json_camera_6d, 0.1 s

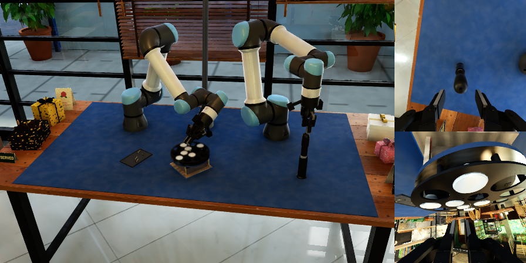R -40 41 1908, -60 77 -23, 62 26 -75, 15. L 482 -26 1699, 3 87 50, -7 -50 86, 55. Camera 1867, -4 -87 -49
{"right": {"position": [-0.040, 0.041, 1.908], "rotation": [0.515, 0.586, 0.626, 0.616, 0.256, -0.745], "gripper": 0.015}, "left": {"position": [0.482, -0.026, 1.699], "rotation": [-0.997, 0.062, -0.044, -0.069, -0.497, 0.865], "gripper": 0.055}}

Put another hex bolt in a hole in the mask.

{"right": {"position": [-0.064, 0.037, 1.913], "rotation": [0.558, 0.612, 0.560, 0.479, 0.314, -0.820], "gripper": 0.015}, "left": {"position": [0.482, -0.026, 1.699], "rotation": [-0.997, 0.063, -0.044, -0.069, -0.497, 0.865], "gripper": 0.055}}
